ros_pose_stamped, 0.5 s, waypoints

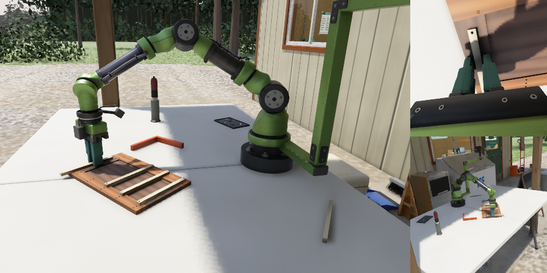R 530 -60 26, -1 -1 -100, -59 81 0, 18. Camera 393 787 382, -22 -92 -33, -97 22 2
pose: {position: {x: 0.5295, y: -0.0603, z: 0.0256}, orientation: {x: 0.312, y: -0.950, z: 0.002, w: 0.004}}
gripper: {position: 0.0182}

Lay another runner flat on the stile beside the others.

pose: {position: {x: 0.5295, y: -0.0603, z: 0.0216}, orientation: {x: 0.312, y: -0.950, z: 0.001, w: 0.003}}
